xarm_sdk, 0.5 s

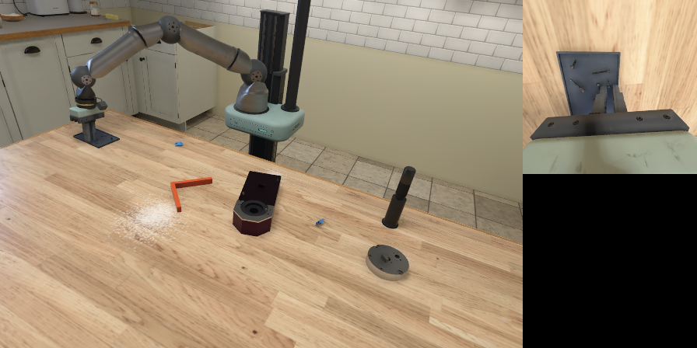R 608 -381 18, 11 0 -99, 99 5 11, 11. Base. Camera 1335 671 617, -77 -35 -53, -46 89 8
arm.set_servo_cartesian([607.9, -381.5, 18.2, 173.7, 0.2, 92.9])
arm.set_gripper_position(84)
base.move(0.0, 0.0, 0.0)

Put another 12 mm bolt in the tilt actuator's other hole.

arm.set_servo_cartesian([608.6, -381.2, 15.8, 173.6, 0.3, 92.9])
arm.set_gripper_position(0)
